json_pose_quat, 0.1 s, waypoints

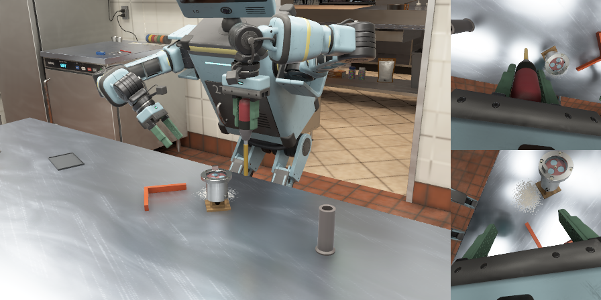R 459 19 168, -23 61 -76, 88 46 11, 108. L 517 340 286, -1 -1 -100, 2 -100 1, 36. Base. Camera 1440 1010 630, -73 -59 -34, -62 79 -3
{"right": {"position": [0.459, 0.019, 0.168], "rotation": [0.267, -0.467, -0.813, -0.222], "gripper": 0.108}, "left": {"position": [0.517, 0.340, 0.286], "rotation": [0.007, 1.000, 0.011, -0.003], "gripper": 0.036}, "base": [0.000, 0.000, 0.000]}

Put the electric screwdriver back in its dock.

{"right": {"position": [0.446, -0.055, 0.191], "rotation": [0.202, -0.442, -0.855, -0.178]}, "left": {"position": [0.515, 0.403, 0.288], "rotation": [0.001, 1.000, 0.011, -0.004], "gripper": 0.026}, "base": [0.000, -0.001, 0.000]}
